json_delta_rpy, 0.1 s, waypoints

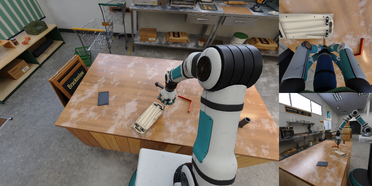R 542 80 168, 3 -3 -100, 6 -100 3, 28, tips 0 -26 146, 21 -6 145, 11 16 146, -14 16 146, -23 -10 146. Base. Camera 18 199 900, 61 9 -78, 15 -99 0

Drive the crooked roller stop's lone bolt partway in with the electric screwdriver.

{"arm": {"position": {"x": 0.2, "y": 0.6, "z": 1.5}, "grip": 0.09, "thumb": {"thumb_x": -2.0, "thumb_y": 31.1, "thumb_z": -21.0}, "index": {"index_x": -37.0, "index_y": 10.1, "index_z": -29.1}, "middle": {"middle_x": -20.4, "middle_y": -30.0, "middle_z": -27.0}, "ring": {"ring_x": 23.3, "ring_y": -30.8, "ring_z": -29.0}, "little": {"little_x": 41.0, "little_y": 8.3, "little_z": -32.0}}, "base": {"forward": -0.1, "left": 0.0, "turn_left": 0.0}}
